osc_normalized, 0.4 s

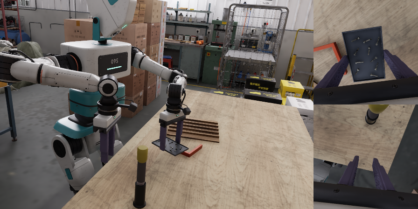R 421 -331 177, 0 0 -100, 34 -94 0, 38. L 481 21 96, 0 1 -100, -20 -98 -1, 96. Base. Camera 982 -924 678, -50 80 -35, 83 55 7

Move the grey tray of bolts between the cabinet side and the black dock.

[0.000, 0.000, 0.000, 0.000, 0.000, 0.000, 0.41, 0.071, -0.165, -0.131, -0.001, 0.004, 0.242, -0.24, 0.000, 0.000, 0.000]
